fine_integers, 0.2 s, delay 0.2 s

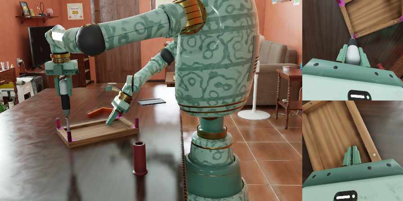R 462 63 26, 45 38 -81, 63 -77 -1, 4. L 512 300 217, 1 -2 -100, -95 -30 0, 32. Base. Camera -227 1250 483, 36 -90 -26, -93 -37 -3
46244,6309,2554,-26396,-9389,-8485,416,51205,29972,21722,25181,-18520,293,3199,0,0,0

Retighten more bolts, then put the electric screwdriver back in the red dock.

46243,6271,2265,-26421,-9399,-8429,706,51233,29976,21799,25179,-18519,291,2258,2,-9,-5
